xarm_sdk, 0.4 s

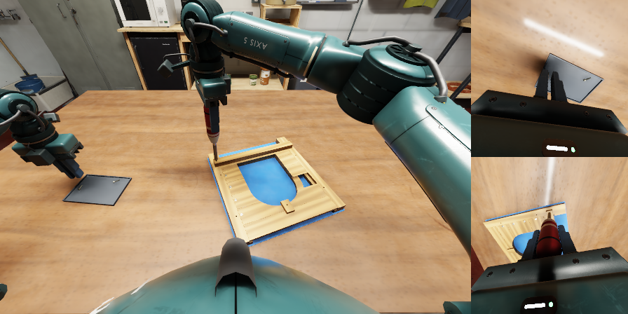R 498 59 175, 0 1 -100, 94 34 0, 34. L 437 458 47, 0 0 -100, 12 -99 0, 8. Base. Head 0 44. Camera 111 0 426, 72 0 -69, 0 -100 0
right.set_servo_cartesian([497.7, 59.1, 175.5, -180.0, -0.7, 109.9])
right.set_gripper_position(265)
left.set_servo_cartesian([436.7, 458.0, 47.5, -179.8, -0.1, 6.8])
left.set_gripper_position(60)
base.move(0.0, 0.0, 0.0)
head.move(0.1, 44.0)

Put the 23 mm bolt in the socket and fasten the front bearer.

right.set_servo_cartesian([497.6, 59.1, 169.2, -179.9, -0.6, 109.9])
right.set_gripper_position(2)
left.set_servo_cartesian([437.0, 458.1, 47.2, -179.8, 0.0, 6.8])
left.set_gripper_position(69)
